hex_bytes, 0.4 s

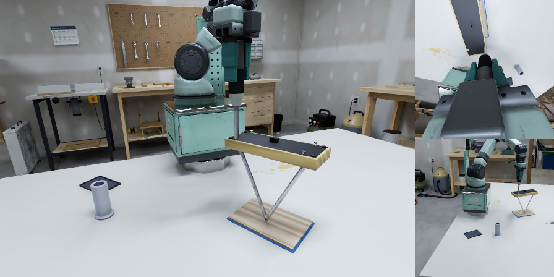R 61 22 509, 0 100 0, -67 0 -75, 34. Camera 370, -1 30 95, 100 4 0

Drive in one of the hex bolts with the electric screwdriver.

80D80279A80981A7FCFFF
